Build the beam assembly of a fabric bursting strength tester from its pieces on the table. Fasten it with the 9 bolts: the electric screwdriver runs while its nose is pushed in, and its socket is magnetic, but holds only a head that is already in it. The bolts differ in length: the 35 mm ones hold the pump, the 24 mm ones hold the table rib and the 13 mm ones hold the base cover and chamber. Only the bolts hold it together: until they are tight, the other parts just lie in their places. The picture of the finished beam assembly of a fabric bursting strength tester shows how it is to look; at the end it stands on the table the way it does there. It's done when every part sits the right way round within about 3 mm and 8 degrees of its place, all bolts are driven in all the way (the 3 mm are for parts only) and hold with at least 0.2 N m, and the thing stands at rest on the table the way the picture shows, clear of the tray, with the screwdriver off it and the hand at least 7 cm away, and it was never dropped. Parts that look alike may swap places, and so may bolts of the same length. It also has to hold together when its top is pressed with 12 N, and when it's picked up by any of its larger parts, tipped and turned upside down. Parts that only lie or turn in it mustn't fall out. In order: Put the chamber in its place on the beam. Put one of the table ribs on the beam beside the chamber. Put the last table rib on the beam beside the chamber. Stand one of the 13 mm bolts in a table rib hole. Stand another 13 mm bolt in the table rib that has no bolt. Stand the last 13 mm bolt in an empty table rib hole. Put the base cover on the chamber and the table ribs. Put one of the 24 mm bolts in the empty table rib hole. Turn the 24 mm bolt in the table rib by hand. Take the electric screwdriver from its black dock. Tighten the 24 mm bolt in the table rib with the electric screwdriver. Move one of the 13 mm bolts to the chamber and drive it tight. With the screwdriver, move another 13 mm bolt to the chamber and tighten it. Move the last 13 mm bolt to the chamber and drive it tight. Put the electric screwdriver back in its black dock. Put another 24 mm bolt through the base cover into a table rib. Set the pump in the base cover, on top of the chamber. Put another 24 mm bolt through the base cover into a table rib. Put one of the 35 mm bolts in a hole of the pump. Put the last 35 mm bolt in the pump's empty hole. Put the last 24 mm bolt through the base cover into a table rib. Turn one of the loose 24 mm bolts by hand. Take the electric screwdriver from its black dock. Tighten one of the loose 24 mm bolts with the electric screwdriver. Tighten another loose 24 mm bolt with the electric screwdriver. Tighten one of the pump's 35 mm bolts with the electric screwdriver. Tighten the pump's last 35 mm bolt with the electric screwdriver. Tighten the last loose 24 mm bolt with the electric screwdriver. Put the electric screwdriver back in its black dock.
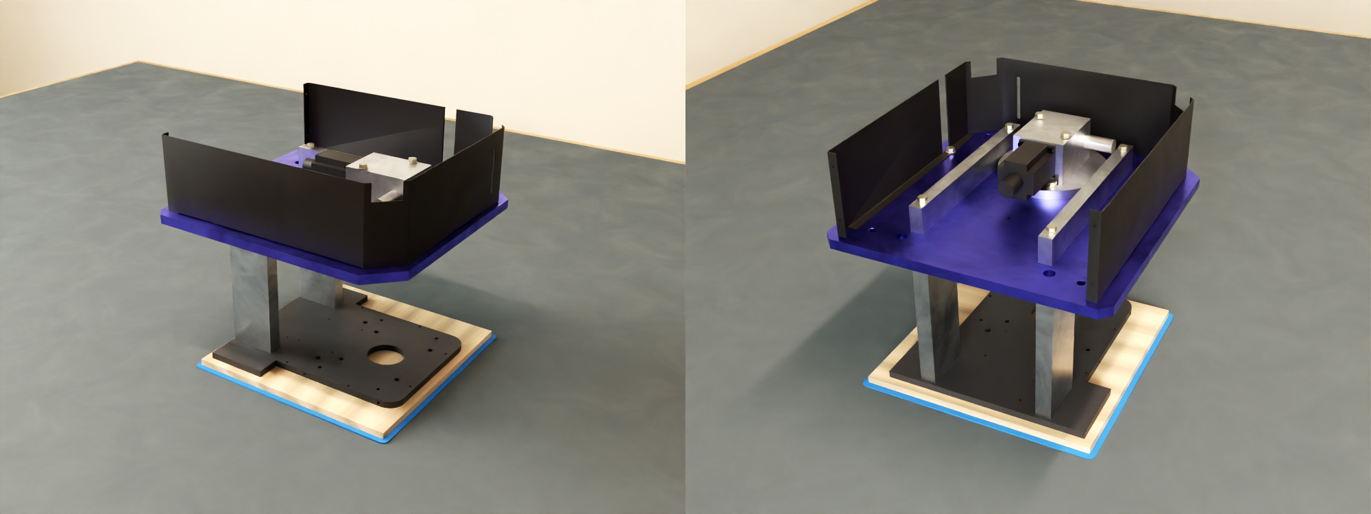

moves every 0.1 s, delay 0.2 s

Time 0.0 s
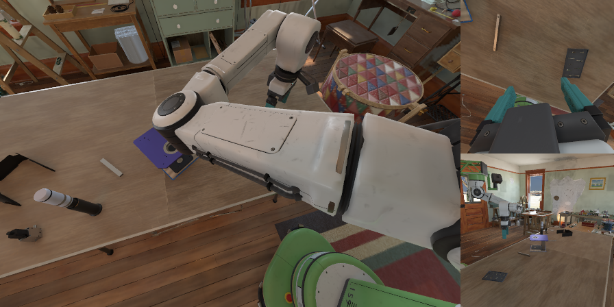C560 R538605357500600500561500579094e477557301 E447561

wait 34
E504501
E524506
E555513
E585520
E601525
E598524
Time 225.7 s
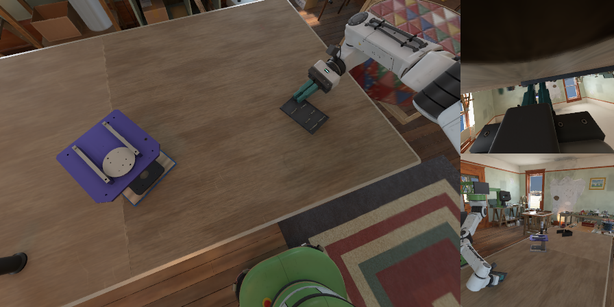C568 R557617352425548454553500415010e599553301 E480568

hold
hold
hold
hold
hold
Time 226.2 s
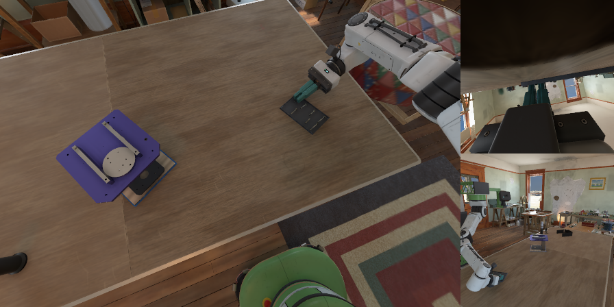C568 R557617352425548454553500415006e599553301 E480568

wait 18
R500496500
R499490499
R492483495502499500500
R482480490505497501500
R472478484512493504500e527493483
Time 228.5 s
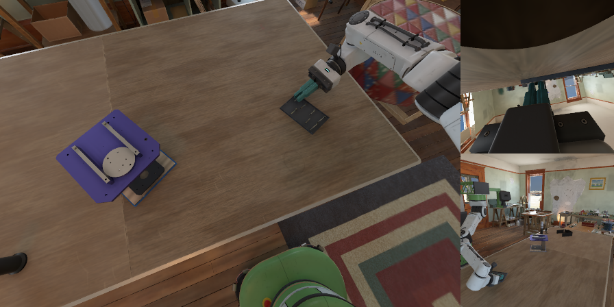C568 R557614351426549454553500415006e603551299 E480568

R464478479519489506500
R460479476524484507500
R458481475528481508500
R457484475529479509500e507500492
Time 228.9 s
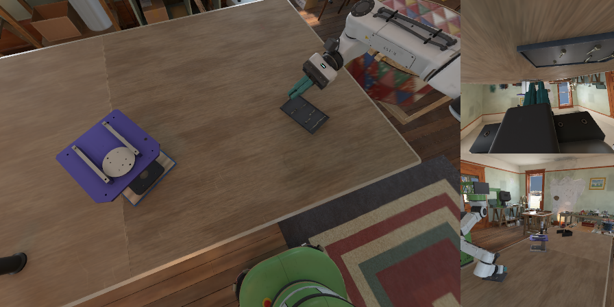C568 R541604343430556456565525428006e613549291 E480568

R457485475528478509500
R457487474528477508500
R457487472528476507500
R458487472527475507500e493499509
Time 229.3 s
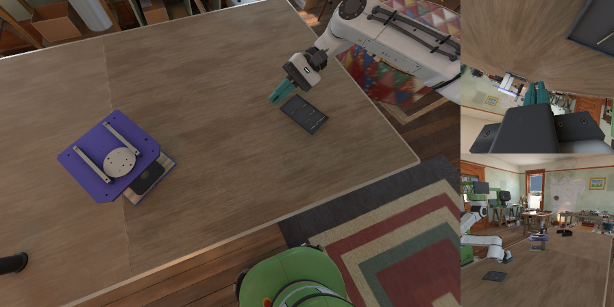C568 R525599333435564459576554464006e615551289 E480568

R458488472526474507500
R459489474525473506500
R459488476524472505500
R458488476523472505500e473491523
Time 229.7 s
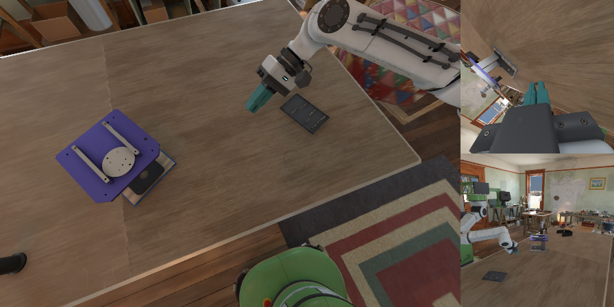C568 R505592320444575464572565525006e610549294 E480568

R456486476523471505500
R454486476522470505500
R453486476521469504500e455485529
R456486476520469503500
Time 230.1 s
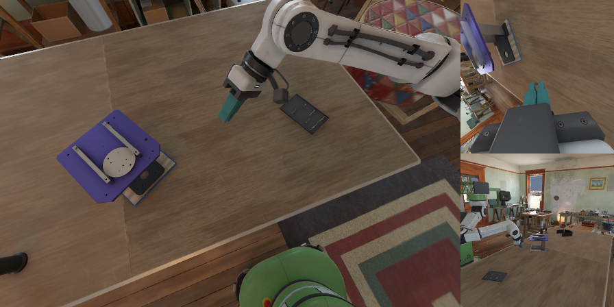C568 R486587309453583469546552572006e596546305 E480568

R459486476519469503500
R460487477518468503500
R459488478517468502500e445477517
R458490478515471501500
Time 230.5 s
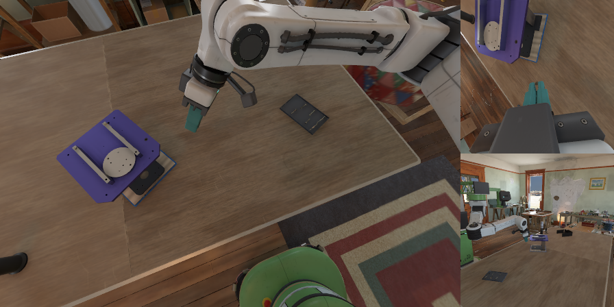C568 R468582299463589474503529596006e575538315 E480568

R458493478512475501500
R463498481508483501500
R470502484504491500500
R481505490502496500500e478498500
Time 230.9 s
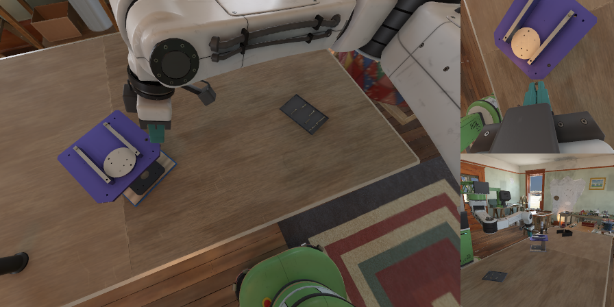C568 R450579290471593479467511594006e552532319 E480568

R492507496
R499507500
R500505501
hold
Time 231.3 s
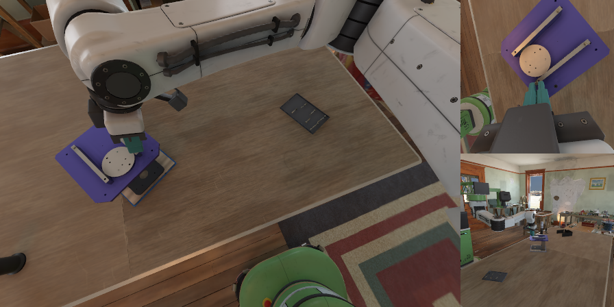C568 R445581287472594479464509593006e545530319 E480568

hold
R500500500
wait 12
R500501500
hold
R500501500
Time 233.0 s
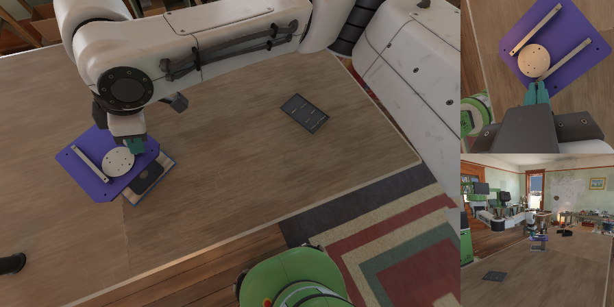C568 R445582288472594479464510593006e546531319 E480568

R500502500
R500503500
R499503500
R500504500
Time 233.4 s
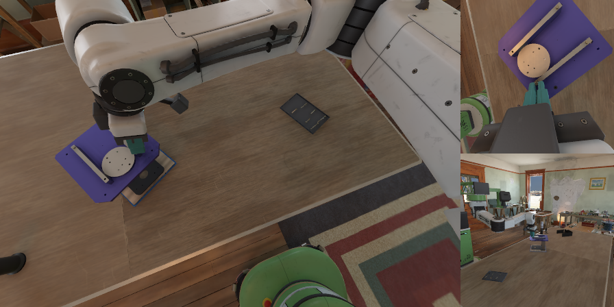C568 R445583288472594479464510593006e546532319 E480568

R500504500
R500503501
hold
hold
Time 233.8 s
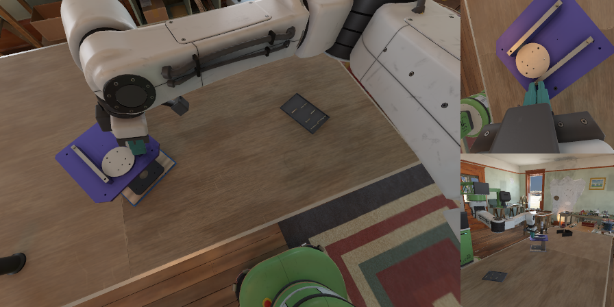C568 R445584288472594479464510593006e545533319 E480568

R501500500
hold
hold
hold
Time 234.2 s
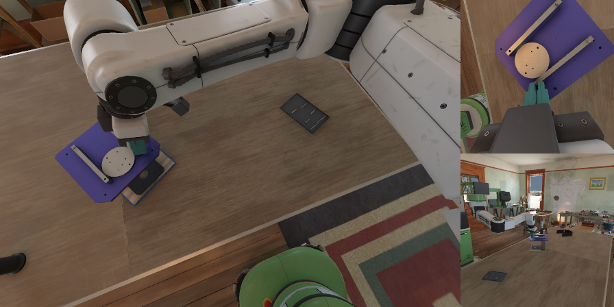C568 R445584288472594479464510593006e546533319 E480568

R500500500500500500514
R500500500500500500505
hold
hold
hold
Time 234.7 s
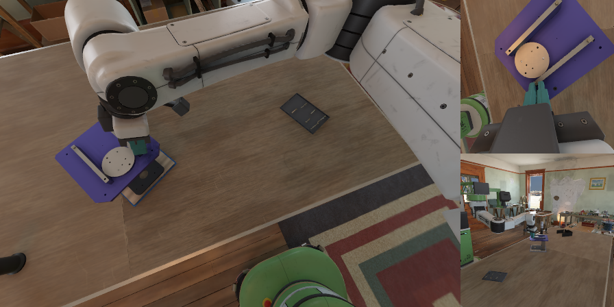C568 R445585288472594479464510593015e546533319 E480568

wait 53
R500499499
R500496499
R500492500
R500487500
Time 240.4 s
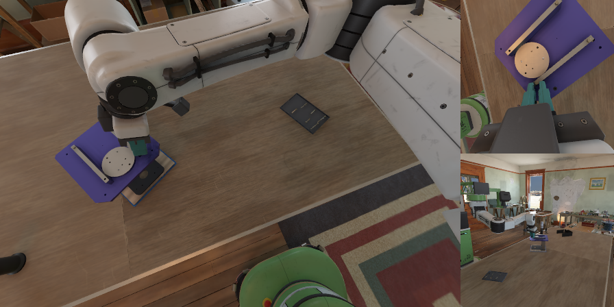C568 R445584288472594479464510593011e546533319 E480568

R500483500
R500484500
R500489500
hold
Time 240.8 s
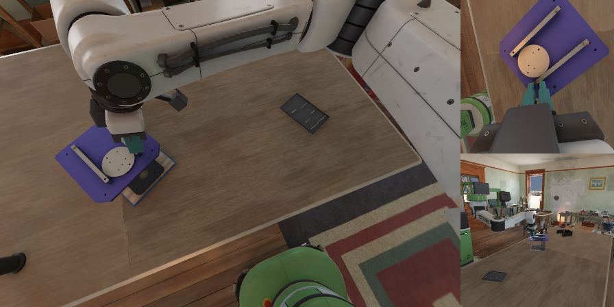C568 R445579288472594479464509593011e545530319 E480568

R500498500
hold
hold
hold
B500501500
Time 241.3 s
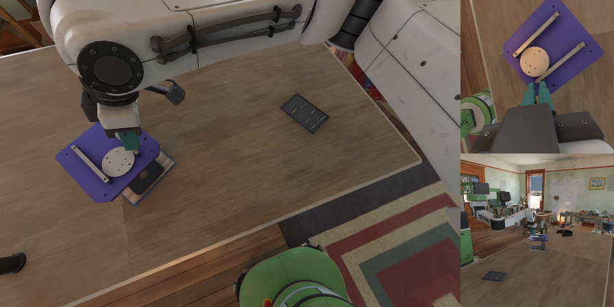C568 R445577288472594479464510593011e545529319 E480568

B500504500
B500508500
B500513500
B500518500
B500523500
